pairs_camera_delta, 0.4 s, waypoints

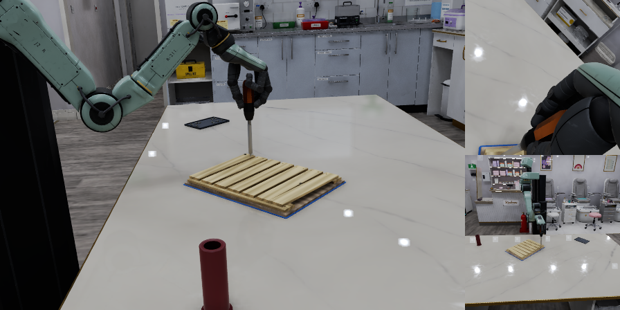R 43 -147 1274, 3 95 30, 96 -11 26, 19, tips 19 36 148, 29 73 149, 7 76 149, -14 51 67. Base. Camera 445, -5 -95 -32

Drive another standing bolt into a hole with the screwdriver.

position x=+1 y=+7 z=+3 grip=-15 thumb thumb_x=+3 thumb_y=+39 thumb_z=-17 index index_x=-2 index_y=-16 index_z=-6 middle middle_x=-1 middle_y=-21 middle_z=-11 ring ring_x=+0 ring_y=+0 ring_z=+0 | base forward=+0 left=+0 turn_left=+0.0
